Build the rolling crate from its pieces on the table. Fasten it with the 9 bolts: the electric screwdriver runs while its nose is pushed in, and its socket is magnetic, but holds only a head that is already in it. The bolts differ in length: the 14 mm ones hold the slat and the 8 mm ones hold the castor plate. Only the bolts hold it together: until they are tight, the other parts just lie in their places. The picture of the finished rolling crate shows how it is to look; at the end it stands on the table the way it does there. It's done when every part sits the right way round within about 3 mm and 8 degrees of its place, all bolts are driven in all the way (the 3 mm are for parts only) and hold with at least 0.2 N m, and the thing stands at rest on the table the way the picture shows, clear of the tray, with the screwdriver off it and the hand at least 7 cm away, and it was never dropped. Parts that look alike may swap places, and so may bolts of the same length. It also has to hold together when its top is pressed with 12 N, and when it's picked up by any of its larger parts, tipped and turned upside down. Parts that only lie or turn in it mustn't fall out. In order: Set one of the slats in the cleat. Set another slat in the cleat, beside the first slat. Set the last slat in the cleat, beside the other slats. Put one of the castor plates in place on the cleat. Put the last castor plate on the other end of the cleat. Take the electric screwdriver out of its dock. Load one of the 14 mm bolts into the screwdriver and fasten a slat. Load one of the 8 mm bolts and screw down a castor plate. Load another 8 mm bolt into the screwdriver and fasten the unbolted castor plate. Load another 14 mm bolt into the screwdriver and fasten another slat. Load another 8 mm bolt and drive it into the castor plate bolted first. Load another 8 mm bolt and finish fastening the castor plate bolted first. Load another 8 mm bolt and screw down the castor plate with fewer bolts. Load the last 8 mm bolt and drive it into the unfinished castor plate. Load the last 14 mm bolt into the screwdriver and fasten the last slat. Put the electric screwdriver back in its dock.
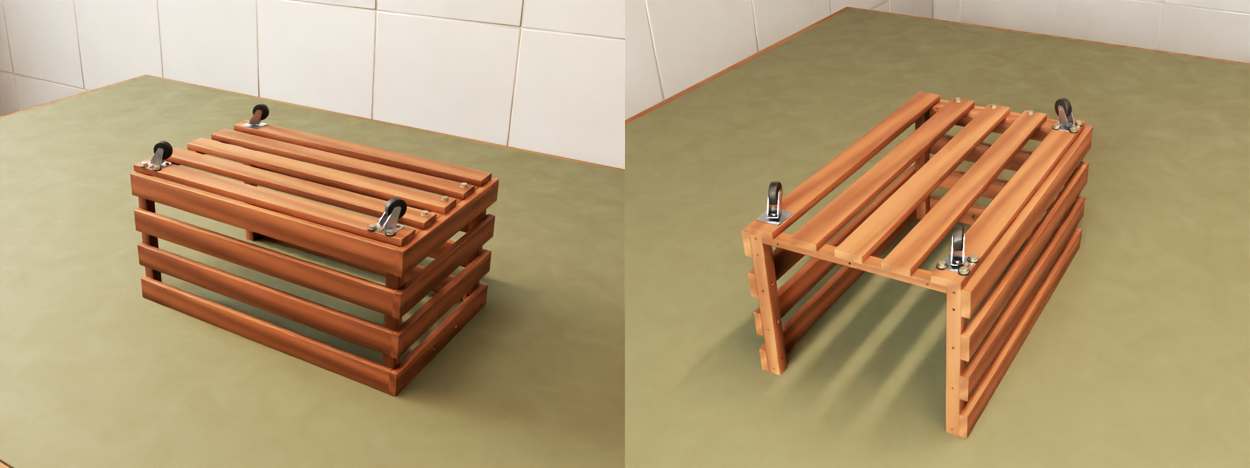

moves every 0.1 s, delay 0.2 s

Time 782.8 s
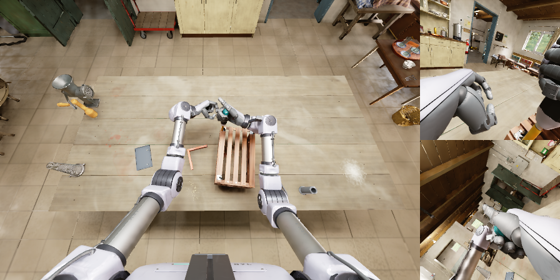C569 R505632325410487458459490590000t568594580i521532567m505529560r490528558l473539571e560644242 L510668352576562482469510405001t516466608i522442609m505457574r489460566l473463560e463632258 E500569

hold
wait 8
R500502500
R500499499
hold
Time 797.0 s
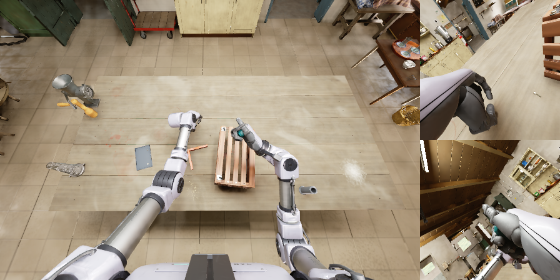C569 R515619298401496485487468594000t568594580i521532567m505529560r490528557l473539570e574651204 L479702353505600498451501413001t516466608i522442609m505457574r489460566l473463560e463632257 E500569

L500500500
hold
hold
hold
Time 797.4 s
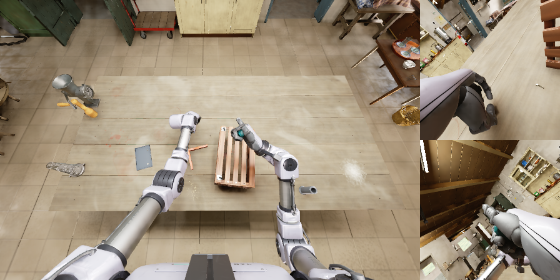C569 R515619298401496485488468594000t568594580i521532567m505529560r490528557l473539570e574651204 L477704354500600500451500413001t516466608i522442609m505457574r489460566l473463560e464632257 E500569

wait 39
L498498500
L493494501501499501500
L485489502503498502500
L477483503506498502500
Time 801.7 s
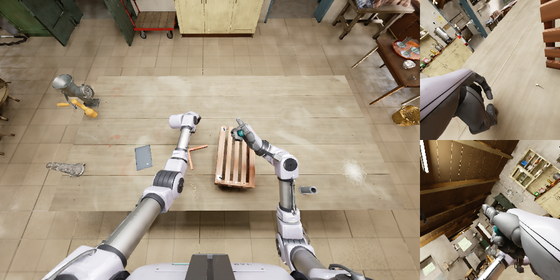C569 R515619298401496485487468594000t568594580i521532567m505529560r490528557l473539570e574651204 L476703354500600500451500413001t516466608i522442609m505457574r489460566l473463560e464632257 E500569

L470478503507497503500
L463475503508496504500
L458474504510495504500
L455474506511495504500
